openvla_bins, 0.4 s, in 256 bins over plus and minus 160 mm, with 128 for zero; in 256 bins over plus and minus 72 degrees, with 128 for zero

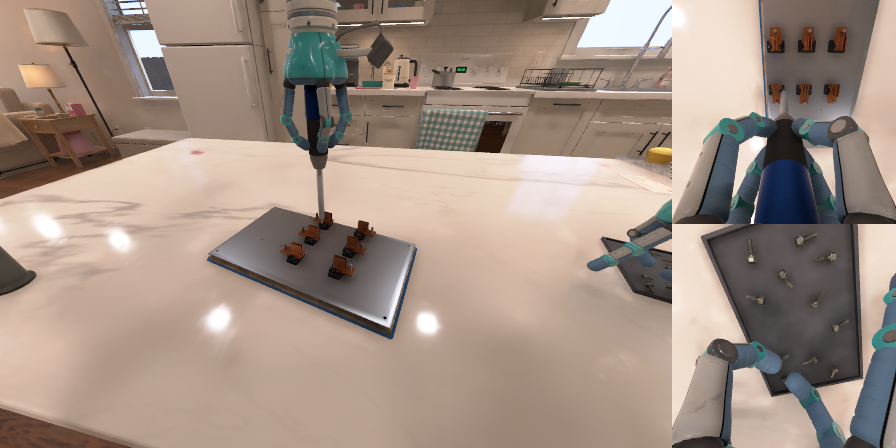R 476 70 334, 0 83 56, -2 56 -83, 11, tips 0 -12 111, 96 0 108, 0 12 111, -93 0 111. L -27 -126 343, 1 84 54, 33 51 -79, 23, tips 0 19 122, 18 0 122, 0 -18 121, -19 0 121. Base. Camera 264, 0 -83 -56

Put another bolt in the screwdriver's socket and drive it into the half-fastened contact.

128 136 134 128 128 128 24 128 128 128 128 128 128 128 128 128 128 128 128 128 133 132 128 128 128 16 128 128 128 128 128 128 128 128 128 128 128 128 128 128 128
